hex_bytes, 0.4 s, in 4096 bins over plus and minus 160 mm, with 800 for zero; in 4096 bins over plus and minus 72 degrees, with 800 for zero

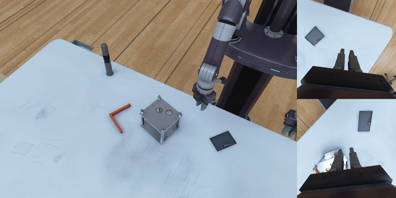R 237 877 589, 6 100 0, 54 -4 -84, 22. L 584 884 454, 0 100 1, 91 0 -42, 16. Base. Camera 1863, 0 81 58, 100 0 0

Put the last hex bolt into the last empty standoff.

924A7893680080B446C4D800804801800800800D4F800800800
